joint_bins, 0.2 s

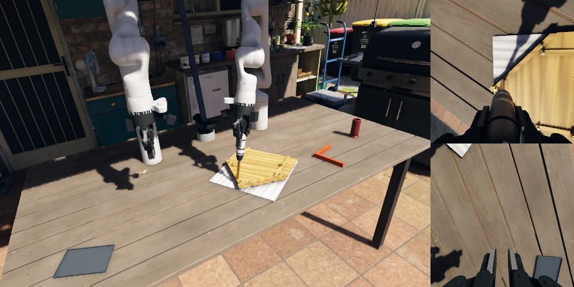R joints -5 14 7 102 -2 65 83, 439 -398 250, 0 0 -100, 94 -33 0, 14. L joints 46 29 6 95 -12 43 117, 446 -52 186, 13 -23 -96, -48 84 -27, 32. Camera 1196 -535 641, -80 39 -46, 47 88 -7

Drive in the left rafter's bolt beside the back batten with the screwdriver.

128 128 128 128 128 128 128 42 117 118 119 154 118 98 142 0
